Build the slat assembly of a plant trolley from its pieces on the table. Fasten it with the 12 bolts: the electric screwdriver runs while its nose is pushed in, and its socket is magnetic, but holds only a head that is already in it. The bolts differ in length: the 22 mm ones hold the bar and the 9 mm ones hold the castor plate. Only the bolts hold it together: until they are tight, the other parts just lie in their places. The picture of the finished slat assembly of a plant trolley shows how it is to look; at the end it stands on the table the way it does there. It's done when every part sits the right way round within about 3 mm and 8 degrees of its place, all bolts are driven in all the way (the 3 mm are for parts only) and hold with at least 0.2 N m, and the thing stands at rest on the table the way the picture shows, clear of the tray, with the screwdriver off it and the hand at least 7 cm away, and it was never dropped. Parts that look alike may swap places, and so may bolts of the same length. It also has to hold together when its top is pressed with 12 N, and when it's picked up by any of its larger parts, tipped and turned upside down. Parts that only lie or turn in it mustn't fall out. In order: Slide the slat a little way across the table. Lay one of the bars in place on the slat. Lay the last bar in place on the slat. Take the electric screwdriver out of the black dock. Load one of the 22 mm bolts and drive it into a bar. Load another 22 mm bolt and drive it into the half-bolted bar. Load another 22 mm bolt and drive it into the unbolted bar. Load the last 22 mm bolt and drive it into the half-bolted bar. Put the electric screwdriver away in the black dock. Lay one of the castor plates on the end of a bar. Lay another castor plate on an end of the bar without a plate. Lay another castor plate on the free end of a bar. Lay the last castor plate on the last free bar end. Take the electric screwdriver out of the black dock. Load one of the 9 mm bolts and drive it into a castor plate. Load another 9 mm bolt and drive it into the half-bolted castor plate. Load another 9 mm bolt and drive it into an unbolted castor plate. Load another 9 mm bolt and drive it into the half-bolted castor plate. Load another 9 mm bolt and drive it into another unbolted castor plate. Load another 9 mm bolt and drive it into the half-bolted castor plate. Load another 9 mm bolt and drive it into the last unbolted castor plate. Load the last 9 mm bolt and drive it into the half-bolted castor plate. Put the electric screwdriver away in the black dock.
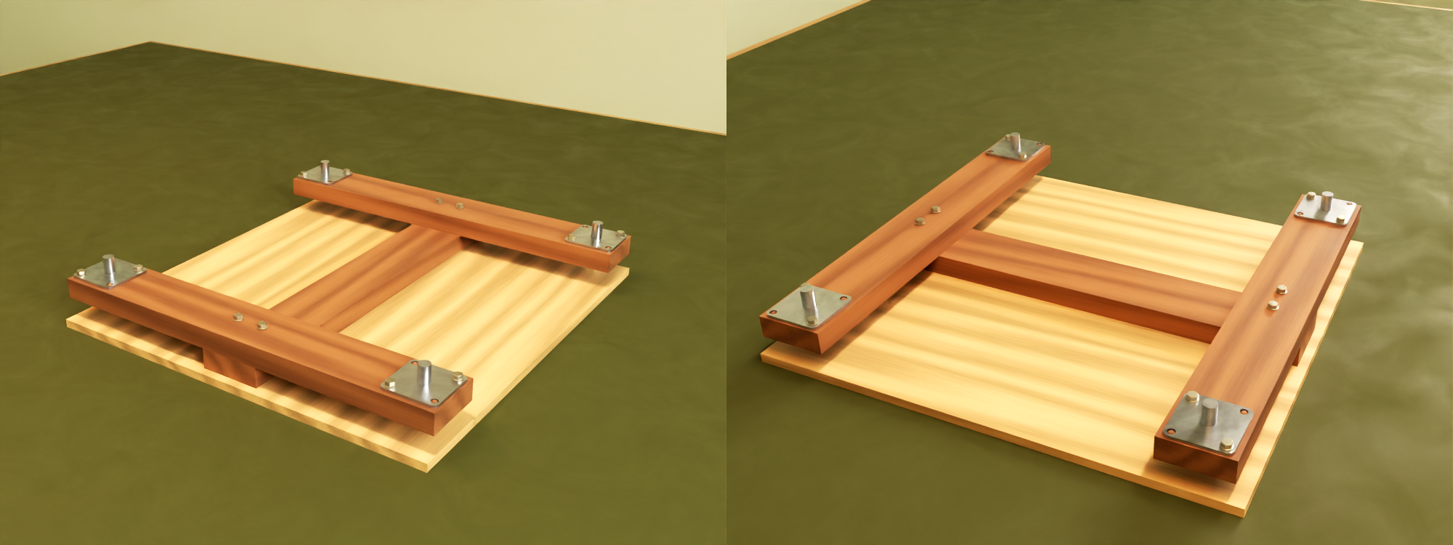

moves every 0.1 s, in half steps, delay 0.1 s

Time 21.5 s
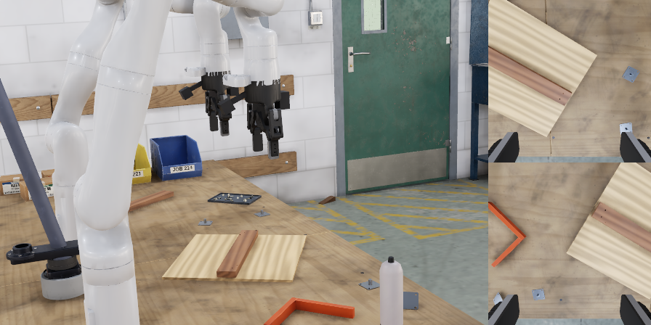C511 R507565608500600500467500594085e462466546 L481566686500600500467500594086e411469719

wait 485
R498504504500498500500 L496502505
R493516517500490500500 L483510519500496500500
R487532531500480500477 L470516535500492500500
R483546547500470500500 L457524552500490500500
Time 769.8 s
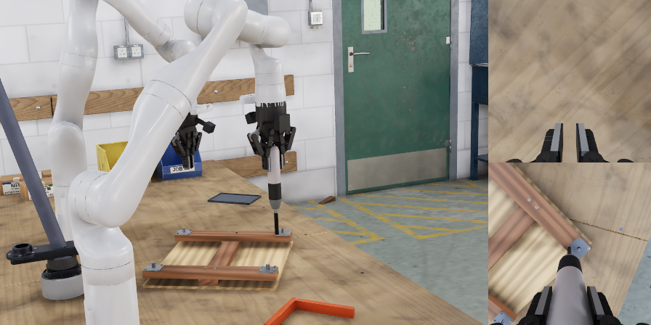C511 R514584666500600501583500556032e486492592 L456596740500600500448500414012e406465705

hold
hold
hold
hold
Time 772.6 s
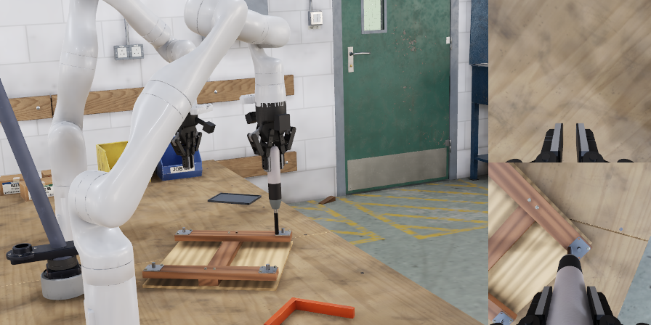C511 R514584666500600501583500556032e486492592 L456596740500600500448500414012e406465705

hold
hold
hold
hold
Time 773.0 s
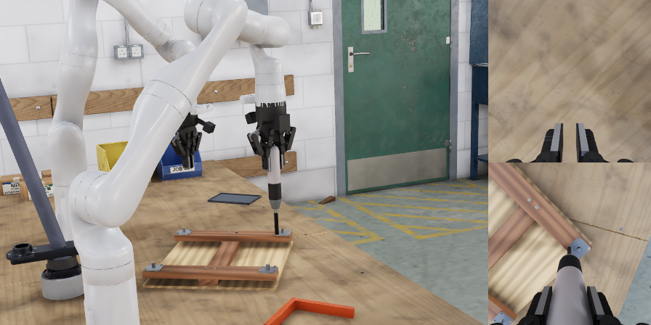C511 R514584666500600501583500556032e486492592 L456596740500600500448500414012e406465705

hold
hold
hold
hold
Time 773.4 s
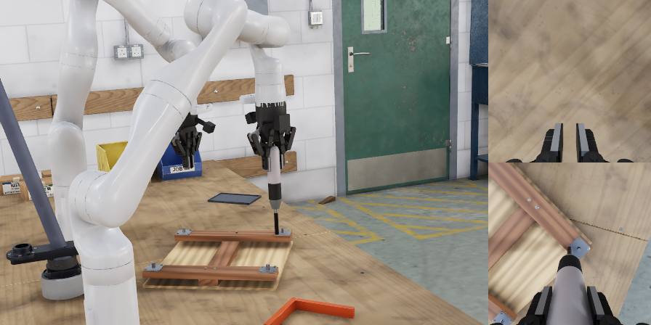C511 R514584666500600501583500556032e486492592 L456596740500600500448500414012e406465705

hold
hold
hold
hold
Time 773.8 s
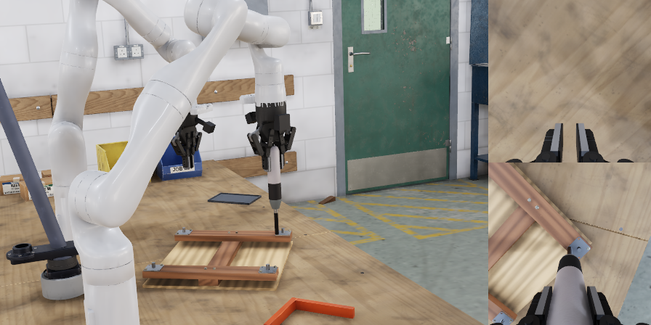C511 R514584666500600501583500556032e486492592 L456596740500600500448500414012e406465705

hold
hold
hold
hold
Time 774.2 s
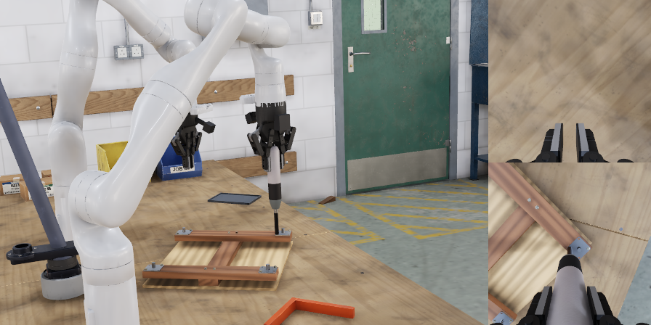C511 R514584666500600501583500556032e486492592 L456596740500600500448500414012e406465705

hold
hold
hold
hold
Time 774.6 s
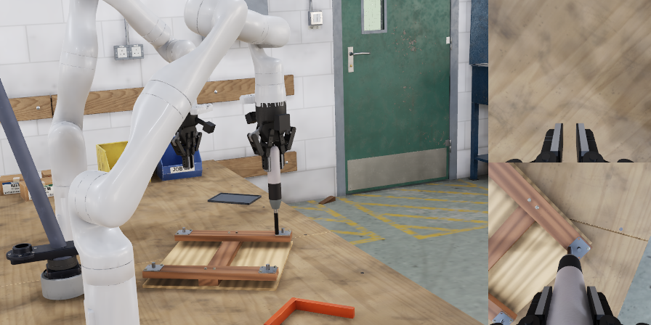C511 R514584666500600501583500556032e486492592 L456596740500600500448500414012e406465705

R498510499
R500504500
R501498503
R500498500499494502500
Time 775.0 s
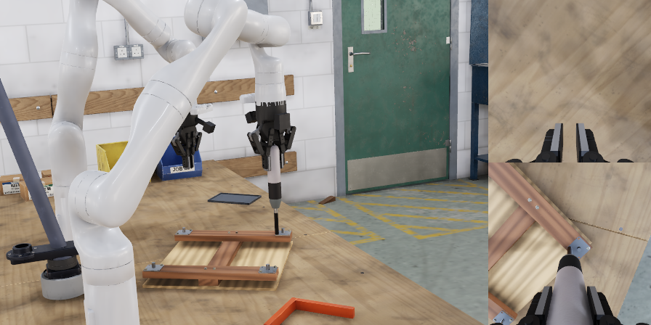C511 R515583666499600501583500556032e486493592 L456596740500600500448500414012e406465705

R500498500500490500500
R500496500500490500500
R500494500
R500492500
